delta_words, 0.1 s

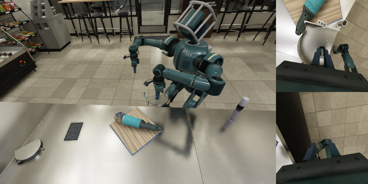R -66 685 1077, 1 100 0, -1 0 100, 40. L 101 643 670, -1 100 0, -9 -1 100, 13. Base. Camera 1618, -4 67 74, 100 6 0

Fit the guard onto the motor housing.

R right 0 L up 1 tipaway 0 close 12 B527472548
